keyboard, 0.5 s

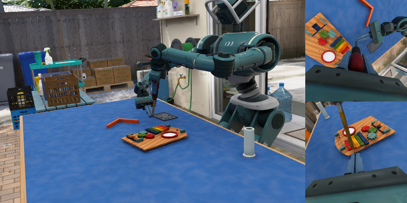R -42 448 1576, 26 56 -79, -95 0 -31, 2. L -7 291 1482, -13 90 41, 31 -36 88, 34. Base. Camera 520, -2 23 97, 100 7 0

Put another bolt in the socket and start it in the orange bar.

R> f1 s3 x1 L> f1 w1 x34
